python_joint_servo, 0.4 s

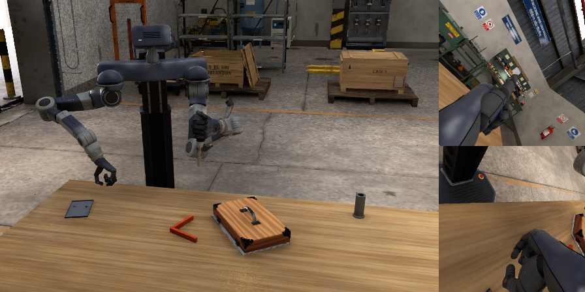R joints 83 79 -116 115 84 -53 -79, 344 -261 51, 32 -23 -92, -19 93 -30, 4, tips 18 33 106, 18 60 108, 7 43 74, -10 40 66, -21 39 60. L joints -7 40 34 88 77 -87 31, 548 108 404, -13 -98 16, -99 11 -12, 0, tips 64 -96 80, 22 -35 71, 5 -34 72, -11 -32 71, -29 -45 76. Torso joints 553. Base. Camera 2255 -41 946, -92 15 -35, 17 99 -1
right.servo_j([1.456, 1.380, -2.020, 2.013, 1.463, -0.919, -1.371])
right.gripper.move(0.004)
right.move_thumb(0.018, 0.033, 0.106)
right.move_index(0.018, 0.060, 0.108)
right.move_middle(0.007, 0.043, 0.074)
right.move_ring(-0.010, 0.040, 0.066)
right.move_little(-0.021, 0.039, 0.060)
left.servo_j([-0.119, 0.706, 0.589, 1.537, 1.343, -1.518, 0.537])
left.gripper.move(0.000)
left.move_thumb(0.064, -0.096, 0.080)
left.move_index(0.022, -0.035, 0.071)
left.move_middle(0.005, -0.034, 0.072)
left.move_ring(-0.011, -0.032, 0.071)
left.move_little(-0.029, -0.045, 0.076)
torso.move(0.553)
base.move(0.000, 0.000, 0.000)

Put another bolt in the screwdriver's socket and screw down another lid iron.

right.servo_j([1.338, 1.389, -1.905, 1.656, 1.827, -1.216, -1.910])
right.gripper.move(0.003)
right.move_thumb(0.018, 0.034, 0.106)
right.move_middle(0.006, 0.043, 0.074)
right.move_little(-0.021, 0.039, 0.059)
left.servo_j([-0.162, 0.712, 0.568, 1.570, 1.324, -1.485, 0.577])
left.move_index(0.022, -0.037, 0.065)
left.move_middle(0.005, -0.037, 0.064)
left.move_ring(-0.011, -0.036, 0.065)
left.move_little(-0.029, -0.045, 0.074)
